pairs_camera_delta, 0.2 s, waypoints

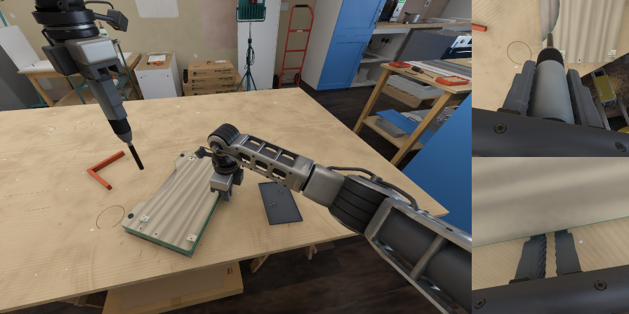R -26 116 558, 0 74 67, 32 -63 70, 11. L -239 -92 354, 1 74 67, 83 37 -42, 32. Base. Head 4 42. Camera 478, 0 -74 -67

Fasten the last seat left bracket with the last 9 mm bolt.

R: position x=+0 y=+0 z=+0 grip=-11 | L: position x=+0 y=-1 z=-1 grip=-32 | base forward=+0 left=+0 turn_left=+0.0 | head pan=-0.1 tilt=+0.0
